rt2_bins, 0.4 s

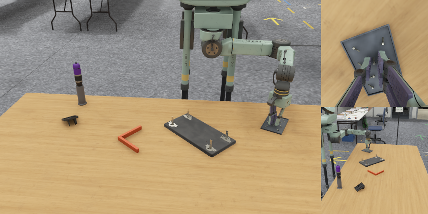R 607 295 27, 0 0 -100, -72 -69 1, 13. Base. Camera 1841 -113 788, -86 -9 -50, -10 99 -1

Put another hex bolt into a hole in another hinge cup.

0 128 128 124 128 127 128 228 128 128 128
